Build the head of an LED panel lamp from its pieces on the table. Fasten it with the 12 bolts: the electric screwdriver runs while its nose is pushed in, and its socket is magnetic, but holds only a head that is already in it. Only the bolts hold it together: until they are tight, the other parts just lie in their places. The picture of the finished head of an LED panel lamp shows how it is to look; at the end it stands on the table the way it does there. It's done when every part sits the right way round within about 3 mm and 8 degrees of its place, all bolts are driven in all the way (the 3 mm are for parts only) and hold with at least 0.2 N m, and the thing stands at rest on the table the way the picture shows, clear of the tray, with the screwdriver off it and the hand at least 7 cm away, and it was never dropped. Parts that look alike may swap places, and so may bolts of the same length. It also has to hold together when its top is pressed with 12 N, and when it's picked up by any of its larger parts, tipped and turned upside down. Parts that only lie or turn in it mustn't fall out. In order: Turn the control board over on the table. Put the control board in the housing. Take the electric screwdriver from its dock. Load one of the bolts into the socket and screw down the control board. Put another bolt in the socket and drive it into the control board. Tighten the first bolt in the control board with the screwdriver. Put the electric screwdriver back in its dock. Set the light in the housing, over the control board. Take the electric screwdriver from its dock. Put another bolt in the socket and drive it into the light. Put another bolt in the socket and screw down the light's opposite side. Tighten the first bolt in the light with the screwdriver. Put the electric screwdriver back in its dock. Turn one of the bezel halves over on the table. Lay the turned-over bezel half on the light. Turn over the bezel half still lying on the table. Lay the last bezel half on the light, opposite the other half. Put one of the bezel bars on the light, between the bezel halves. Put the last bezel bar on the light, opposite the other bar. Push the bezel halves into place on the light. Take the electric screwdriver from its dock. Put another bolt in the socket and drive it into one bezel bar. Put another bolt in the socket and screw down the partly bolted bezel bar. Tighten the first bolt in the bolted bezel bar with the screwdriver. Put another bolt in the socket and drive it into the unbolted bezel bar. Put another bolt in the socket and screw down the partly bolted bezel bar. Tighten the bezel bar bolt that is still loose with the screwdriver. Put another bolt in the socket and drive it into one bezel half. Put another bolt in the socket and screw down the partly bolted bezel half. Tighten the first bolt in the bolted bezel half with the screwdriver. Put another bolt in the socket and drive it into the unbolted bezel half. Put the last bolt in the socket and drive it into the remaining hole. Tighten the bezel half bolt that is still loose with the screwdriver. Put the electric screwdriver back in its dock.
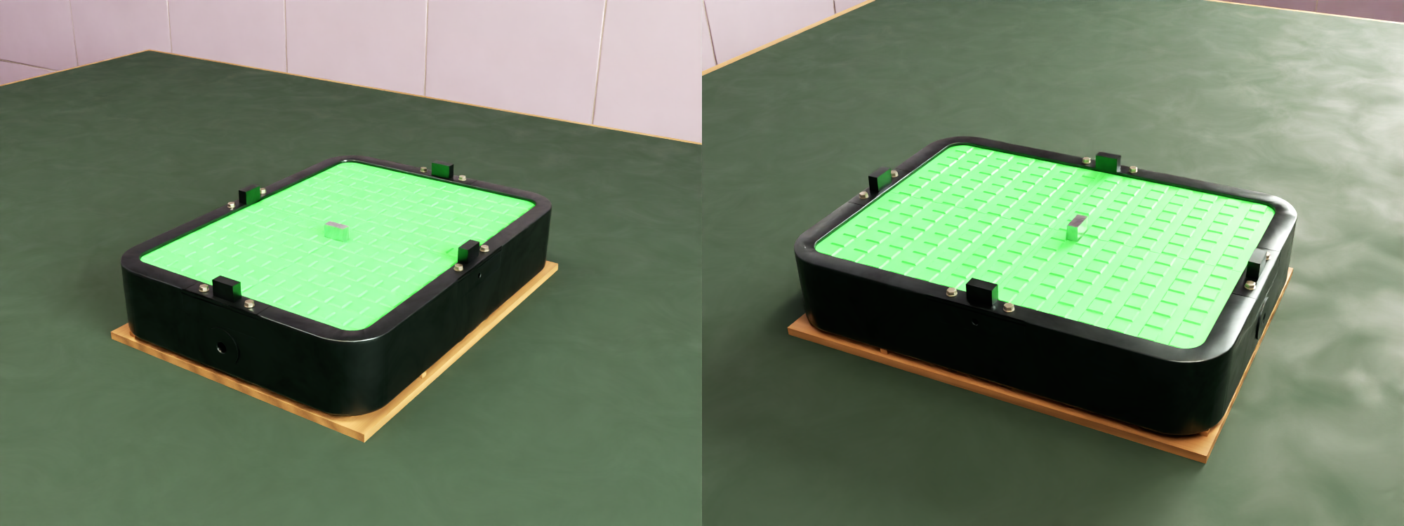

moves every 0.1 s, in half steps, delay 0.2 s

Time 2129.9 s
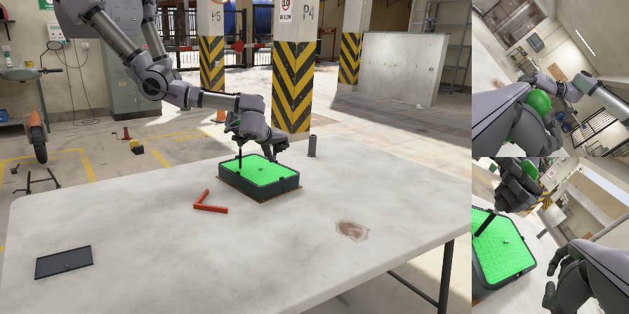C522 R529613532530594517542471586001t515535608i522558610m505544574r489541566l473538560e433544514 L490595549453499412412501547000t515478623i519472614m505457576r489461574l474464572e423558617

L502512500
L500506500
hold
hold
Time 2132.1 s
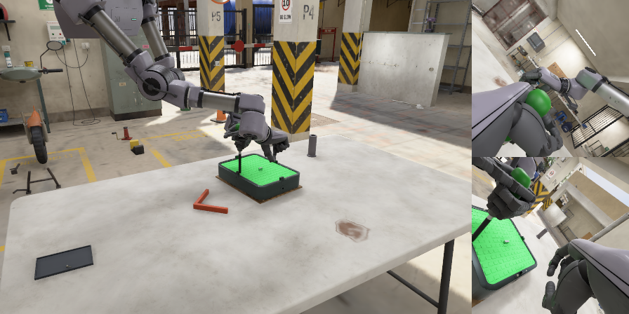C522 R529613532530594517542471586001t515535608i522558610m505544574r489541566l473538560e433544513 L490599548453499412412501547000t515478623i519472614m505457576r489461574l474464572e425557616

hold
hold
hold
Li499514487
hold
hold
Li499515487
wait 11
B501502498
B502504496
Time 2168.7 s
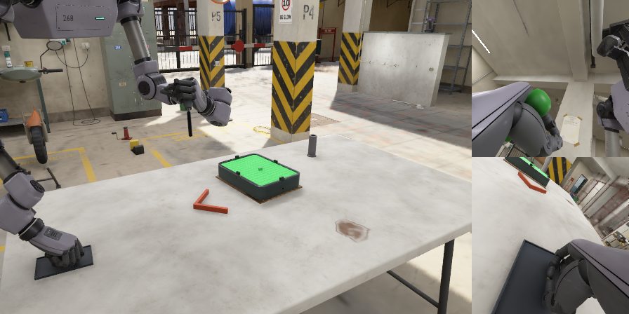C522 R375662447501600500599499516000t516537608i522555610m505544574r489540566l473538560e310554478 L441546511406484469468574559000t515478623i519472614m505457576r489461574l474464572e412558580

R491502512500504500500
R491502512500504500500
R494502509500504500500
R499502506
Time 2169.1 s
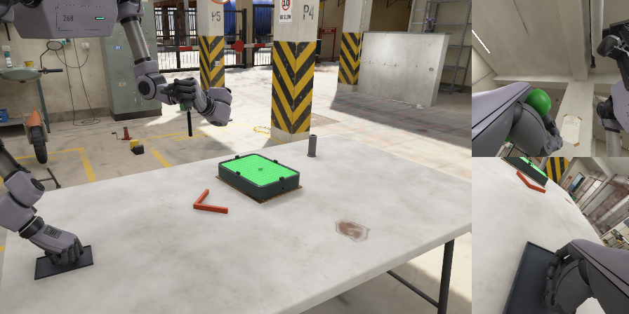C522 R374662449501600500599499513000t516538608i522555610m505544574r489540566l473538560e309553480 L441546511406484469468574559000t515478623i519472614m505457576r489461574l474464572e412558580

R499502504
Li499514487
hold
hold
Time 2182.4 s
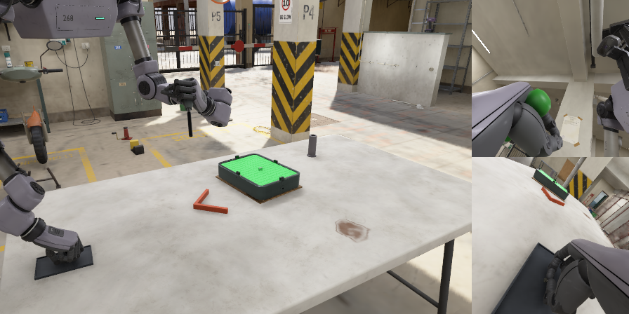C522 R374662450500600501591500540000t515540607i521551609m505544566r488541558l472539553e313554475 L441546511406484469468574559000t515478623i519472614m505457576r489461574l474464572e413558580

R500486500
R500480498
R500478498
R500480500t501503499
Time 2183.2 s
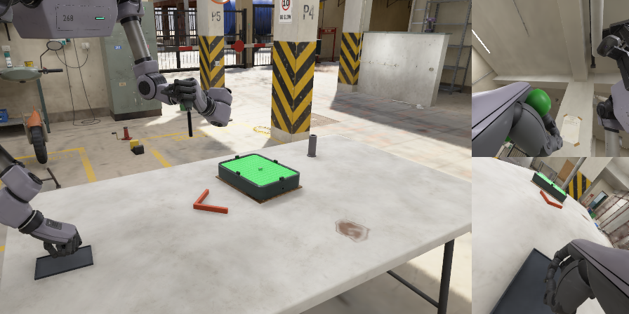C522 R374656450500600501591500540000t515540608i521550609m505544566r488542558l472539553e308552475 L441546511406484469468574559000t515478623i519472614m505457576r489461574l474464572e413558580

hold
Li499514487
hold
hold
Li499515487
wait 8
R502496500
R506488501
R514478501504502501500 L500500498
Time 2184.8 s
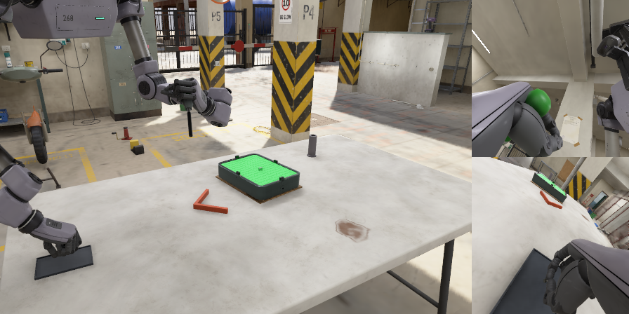C522 R374655450500600501591500540000t515540608i521550609m505544566r488542558l472539553e308552475 L441546511406484469468574559000t515478623i519472614m505457576r489461574l474464572e413558580

R531466499512504501500 L501502494
R550454498518506502500 L502502490498500500500
R566446500524510504500 L503502486496498499500
R577442504530512503500 L503504486496498499500
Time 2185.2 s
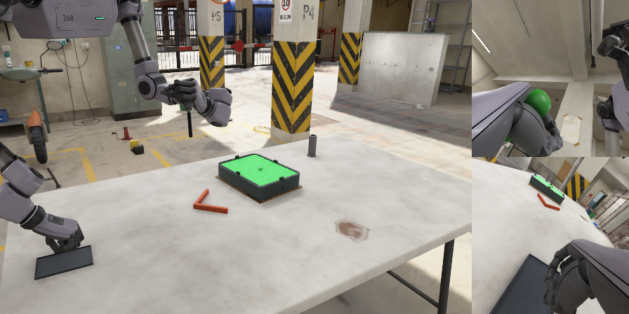C522 R379650450500600506592498539000t515540608i521550609m505544566r488542558l472539553e308552473 L441546510406483469468574559000t515478623i519472614m505457576r489461574l474464572e413558579

R584444502532512504500 L503504486496498499500
R589444499532512504500 L505504487496498499500
R588448501532512504500 L505504487496498499500i499514487
R588448503533512502500 L505504487496498499500
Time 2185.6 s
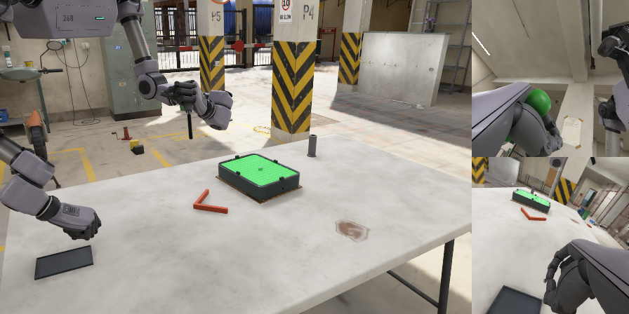C522 R395638451498596527595493530000t515540608i521550609m505544566r488542558l472539553e318554468 L442547507407482469466576556000t515478623i519472614m505457576r489461574l474464572e414557576

R584448502533512502500 L504502484496498499500
R584446502532514504500 L503504486496500499500i499515487
R587446505532514504500 L503504486496500499500
R585446504532512504500 L503504486496498499500
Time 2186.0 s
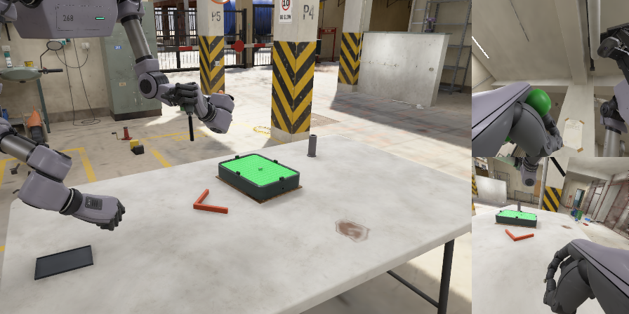C522 R414626452500587549598489519000t515540608i521550609m505544566r488542558l472539553e331556464 L443548504407480468465577553000t515479623i519472614m505457576r489461574l474464572e416555573

R586442502532512504500 L501506486496498499500
R582444499532512504500 L503506486496498499500
R582448501532512504500 L503504486496498499500
R584448502533514502500 L504504484496498499500
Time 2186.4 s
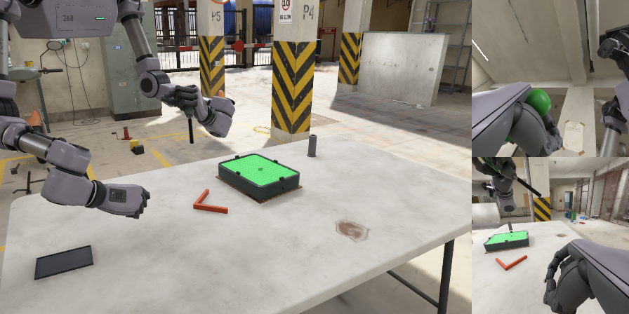C522 R432613454503573568599489507000t515540608i521550609m505544566r488542558l472539553e346556460 L443549501408479468464578551000t515478623i519472614m505457576r489461574l474464572e419554570

R583446504532514504500 L504504484496498499500
R583446504532514504500 L506504485497498497500
R585448506530512503500 L503504486497498497500
R583452506530512503500 L503502486496500499500
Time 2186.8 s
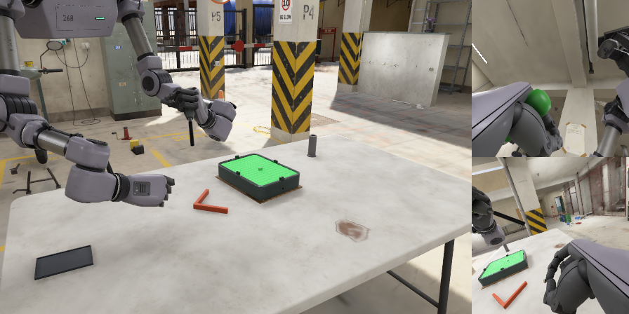C522 R450601455509555583599491495000t515540608i521550609m505544566r488542558l472539553e360553458 L444551498408477467463580548000t515478623i519472614m505457576r489461574l474464572e421552567

R581452505530512503500 L503504486496500499500
R561464503522510503500 L504502491
R531480501510506500500 L501500496
R506496499
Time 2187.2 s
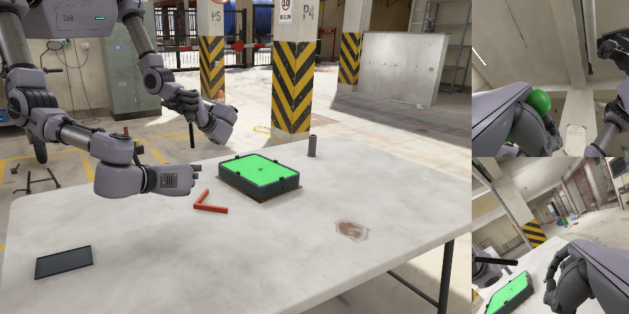C522 R467590456515535592599495486000t515540608i521550609m505544566r488542558l472539553e374548457 L445551495408476468463581545000t515478623i519472614m505457576r489461574l474464572e424550564

hold
R500500498500500500500
L500498498498500500500
R500500500 Li499514487
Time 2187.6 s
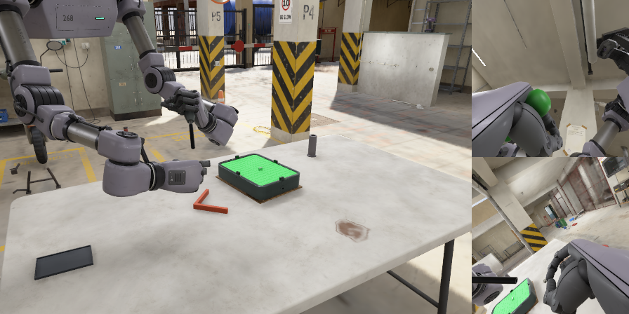C522 R470589456517533593599496484000t515540608i521550609m505544566r488542558l472539553e374548457 L445551495408476468463581545000t515478623i519472614m505457576r489461574l474464572e424550564

hold
Lt505481496
L502500500i499515487
hold
hold
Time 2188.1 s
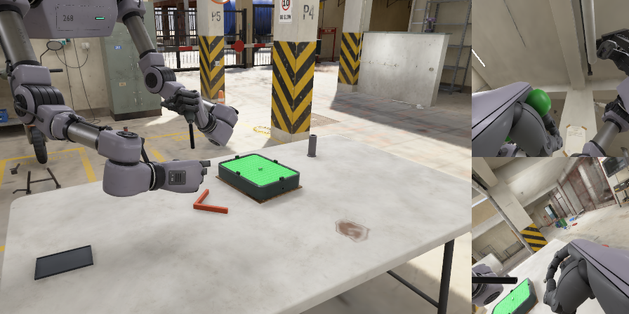C522 R470589456517533593599496484000t515540608i521550609m505544566r488542558l472539553e374548457 L445551495409476468463581545000t515479623i519472614m505457576r489461574l474464572e425549564

L500498500
hold
hold
Lt504481496
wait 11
Li499514487
hold
hold
Li499515487
hold
R500498502
R498492510502500500500
R493484521506502499500i500496497
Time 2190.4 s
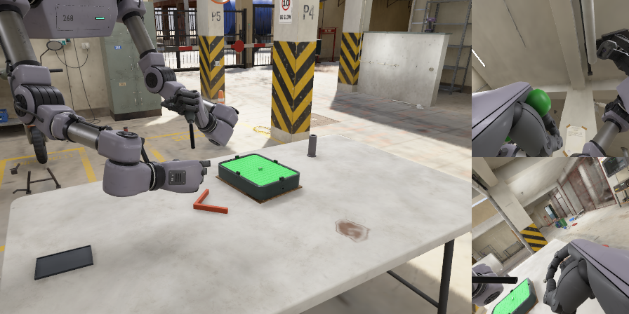C522 R470589456517533593599496484000t515540608i521550609m505544566r488542558l472539553e374548457 L445551495409476468463581545000t515478623i519472614m505457576r489461574l474464572e425549564

R491480527509502498500
R491484520t502502499
R496490509
R500496502
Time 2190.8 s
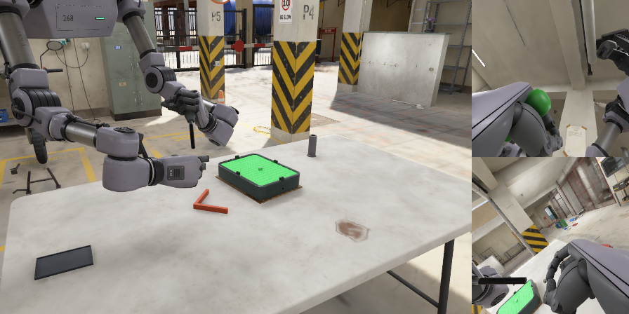C522 R468585460518529594598496483000t515540608i521550609m505544566r488542558l472539553e369551460 L445552495408476468463581545000t515478623i519472614m505457576r489461574l474464572e425549564

hold
R500500500502500500500
hold
hold
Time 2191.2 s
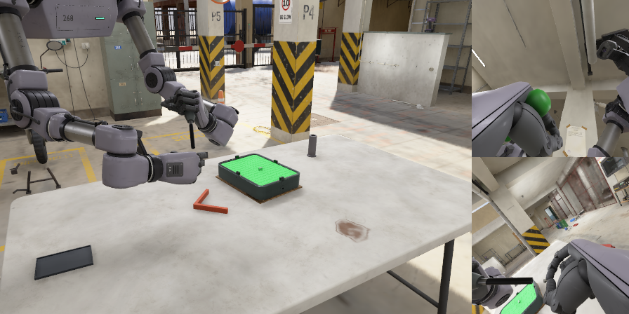C522 R468585461518529594598496483000t515540608i521550609m505544566r488542558l472539553e369552460 L445551495409476468463581545000t515478623i519472614m505457576r489461574l474464572e425549564

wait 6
Li499514487
hold
hold
Li499515487
hold
hold
hold
hold
hold
R501498502498500500500
R499496504496502501500
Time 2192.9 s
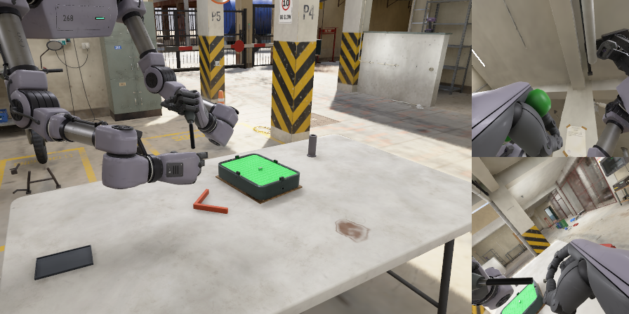C522 R468585461518528594598496483000t515540608i521550609m505544566r488542558l472539553e369552460 L445551495409476468463581545000t515478623i519472614m505457576r489461574l474464572e425549564

R498494508492504500500
R497494512489506502500
R499492512489506502500
R500492510491506502500
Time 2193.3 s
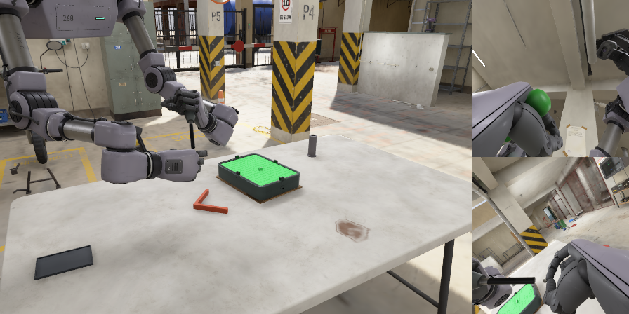C522 R468584462520534592598496480000t515540608i521550609m505544566r488542558l472539553e366554463 L445551495408476468463581545000t515478623i519472614m505457576r489461574l474464572e425549564

R498494508491506502500
R496494507491506502500
R497496505491506502500
R499496504491506502500
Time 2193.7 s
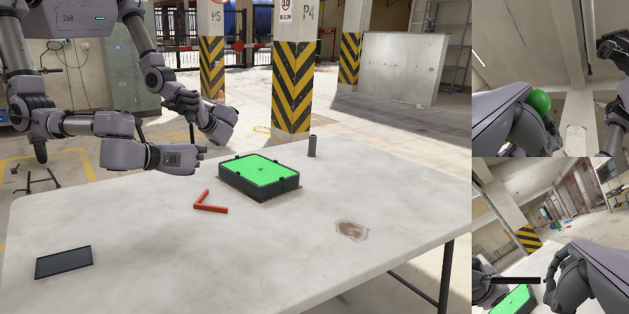C522 R467583464523540589597496476000t515540608i521550609m505544566r488542558l472539553e362556467 L445551495408476468463581545000t515478623i519472614m505457576r489461574l474464572e425549564

R501496504491506502500
R501498502493506502500
R500498502494506501500t501503500
R500498502494504501500 Li499514487
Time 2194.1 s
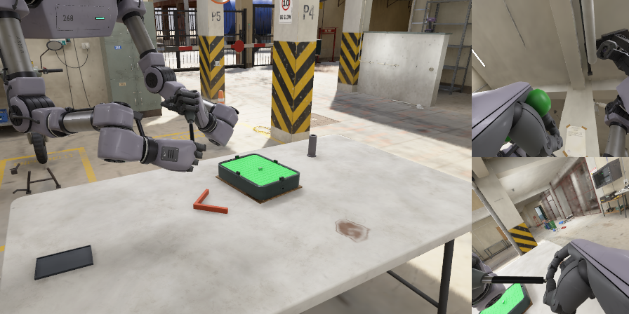C522 R467582465526546585596496472000t515540608i521550609m505544566r488542558l472539553e360557470 L445551495409476468463581545000t515478623i519472614m505457576r489461574l474464572e425549564

R501500504495504503500
R503498503495504503500t501502499
R501498502496504501500 Li499515487
R500500500494504501500
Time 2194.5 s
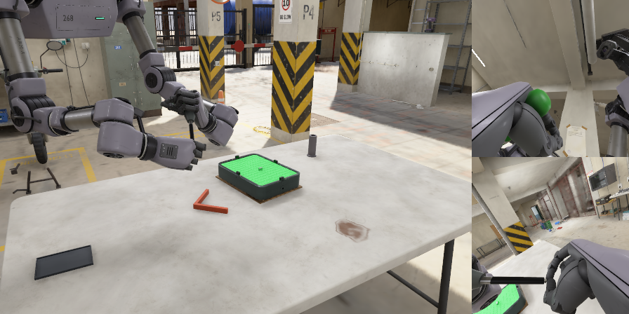C522 R468582465529549582595496469000t515540608i521550609m505544566r488542558l472539553e360558473 L445551495409476468463581545000t515479623i519472614m505457576r489461574l474464572e425550564

R500500500494504501500
R501500502493504502500
R501500502495506503500
R500500502493506502500
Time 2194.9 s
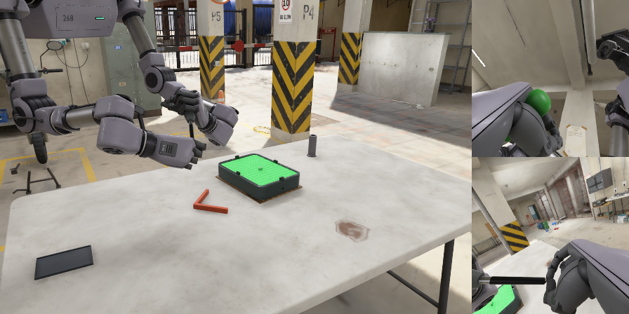C522 R468582465530553579594496466000t515540608i521550609m505544566r488542558l472539553e359559476 L445551495409476468463581545000t515478623i519472614m505457576r489461574l474464572e425549564

R498500501491506502500
R500498502491506502500
R498498500491506502500
R498496500491506502500
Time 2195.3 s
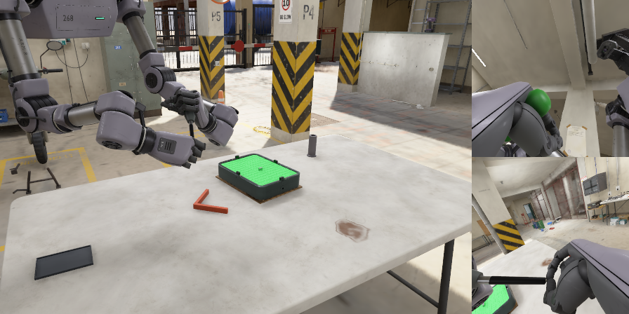C522 R468582465533558574593496462000t515540608i521550609m505544566r488542558l472539553e359559480 L445551495409476467462581545000t515478623i519472614m505457576r489461574l474464572e425550564

R496496499493506502500
R498496500493506502500
R498498500
hold
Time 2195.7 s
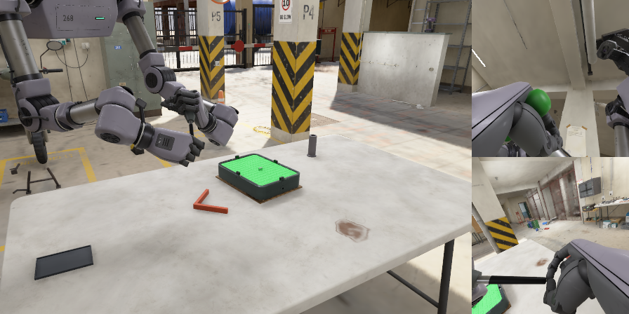C522 R467582465535563569591495458000t515540608i521550609m505544566r488542558l472539553e358560483 L445551495409476468463581545000t515478623i519472614m505457576r489461574l474464572e425550564

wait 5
Li499514487
hold
hold
Li499515487
hold
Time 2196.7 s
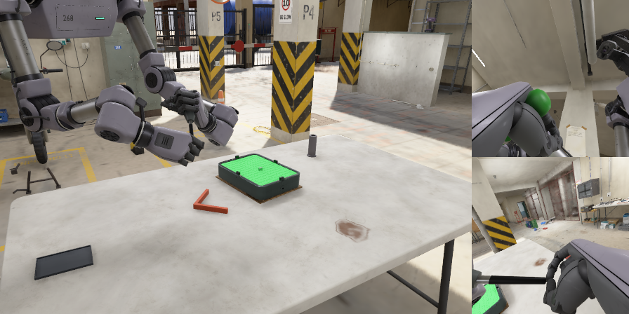C522 R467582464535563569591495458000t515540608i521550609m505544566r488542558l472539553e358560484 L445551495408476468463581545000t515478623i519472614m505457576r489461574l474464572e425549564

hold
Ri500497498 Li499515487
R500500500498502501500t501501499
R500500498t501501500r500500501
R500500498498502501500m500500501l500500501
R501502494i500498499
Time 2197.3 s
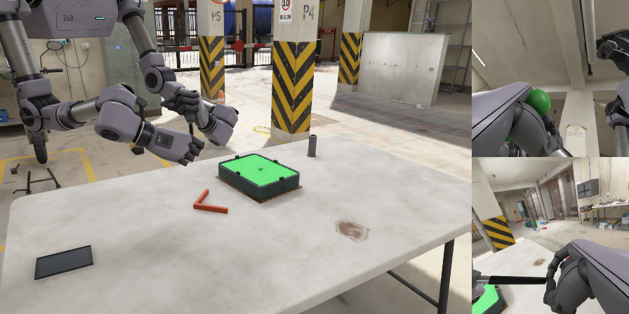C522 R467582464535564568590495457000t515540608i521550609m505544566r488542558l472539553e358560484 L445551495408476468463581545000t515478623i519472615m505457576r489461574l474464572e425549564

R501502494498502500500m500500502r500500501 L500498500500498498500
R501502496l500499501
R500502498r500500501
Rm500500501
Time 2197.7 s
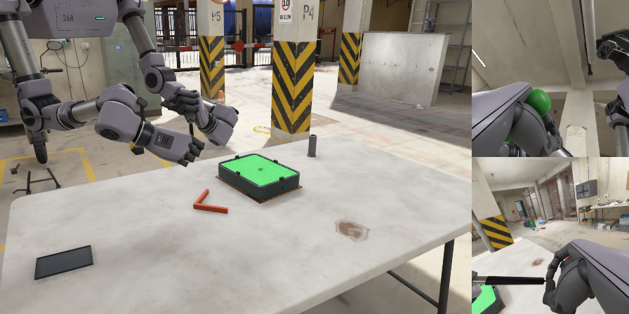C522 R467582463536565567590495456000t516539609i521550609m505544567r488542560l473539554e358560484 L445551495409476467462581545000t515478623i519472615m505457576r489461574l474464572e424550564

Rr500499501l500500501
R500500500t500501499
Ri500499499
hold
Rt500502499i500498499
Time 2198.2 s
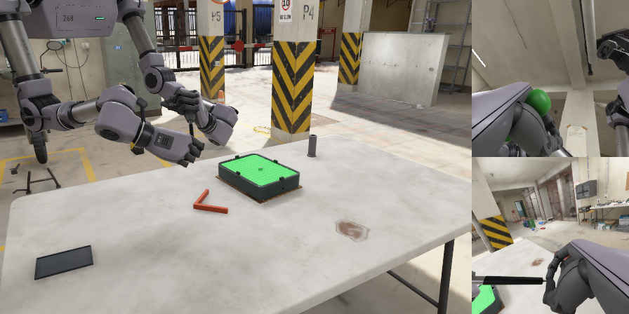C522 R467582463536565567590495456000t515539608i521550609m505544568r489541561l473538555e358560484 L445551495409476467462581545000t515478623i519472614m505457576r489461574l474464572e424550564

hold
hold
Rm500500501
hold
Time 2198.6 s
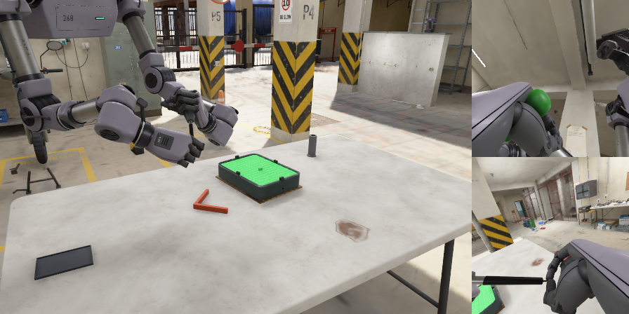C522 R467582463536565567590495456000t515540608i521550609m505544568r489541561l473538555e358560484 L445551495409476467462581545000t515478623i519472614m505457576r489461574l474464572e424550564

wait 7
R500502500498500501500i500499499r500500501
Rt501499500i500502500m500500501r500500502l500500501
R500500500500500500500t501496500i501506500m500500504r500500504l500499503
Rt500495501i501508501m500500505r500499504l500499504
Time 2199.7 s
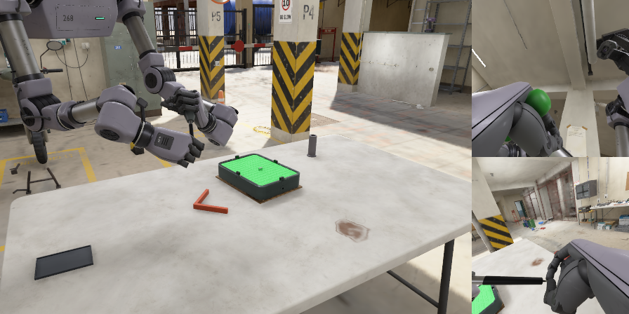C522 R467583463536566566590495456000t515540608i521550609m505544569r489541561l473538555e359560485 L445551495409476467462581545000t515479623i519472614m505457576r489461574l474464572e424550564

hold
Rt500498500
Ri500501500
hold
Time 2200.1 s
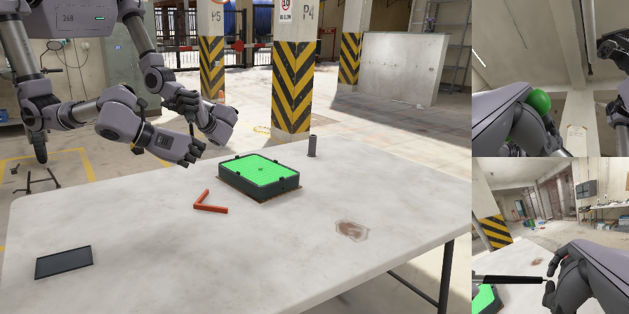C522 R467583463536566566590495456000t515535608i522558610m505544574r489540566l473538559e359560484 L445551495409476467462581545000t515479623i519472614m505457576r489461574l474464572e424550564

hold
R503502497
R504508491 L500500500
R504514483 L502504500502500500500
R505520481497498503500 L506510501508498502500
R508530483494496507500 L510520502514496503500
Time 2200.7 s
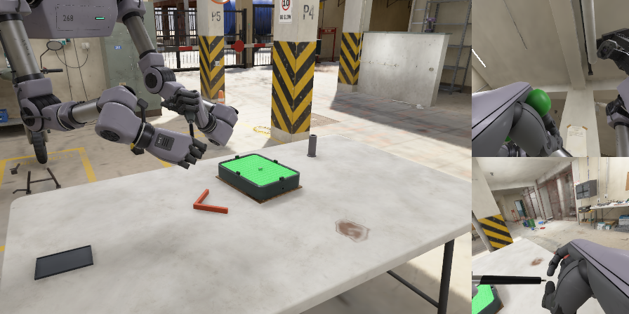C522 R468584462536566566590495456001t516535608i522558610m505544574r489540566l473538559e359560483 L445552495409476467462581545000t515479623i519472614m505457576r489461574l474464572e424550564

R513542491493494511500 L511528505519494505500
R513552497490492514500 L513538505527492509500
R512558501487490518500 L515544506533488510500
R511560505487488518500 L517546504535488510500
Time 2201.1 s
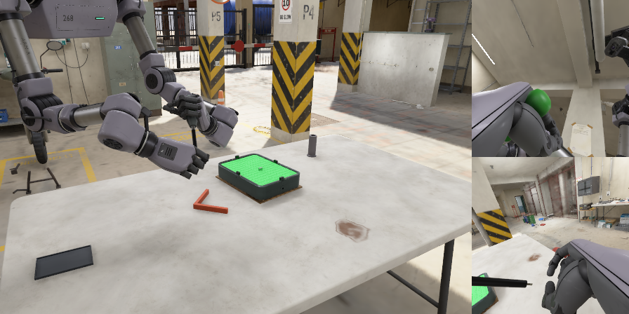C522 R469591459530570565592499460001t516535608i522558610m505544574r489540566l473538559e364558480 L447557495411476461458574553000t515479623i519472614m505457576r489461574l474464572e423552568

R511562505487488519500 L519546505534488512500
R509558504487490519500 L519546505532488512500
R507558506485490519500 L519550507535488510500
R500558508487490519500 L519550507535490510500
